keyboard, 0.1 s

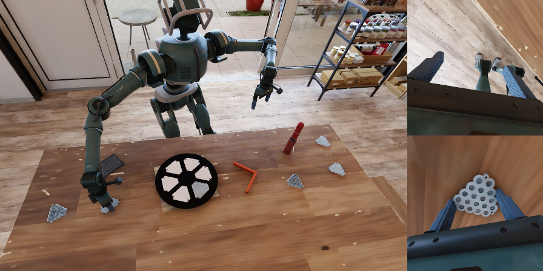R -402 967 423, 0 100 0, 66 0 -75, 74. L 368 831 991, 0 100 0, -78 0 -62, 110. Base. Camera 983, 3 75 66, 100 -4 0

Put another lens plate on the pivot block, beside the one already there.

R> r4 x5
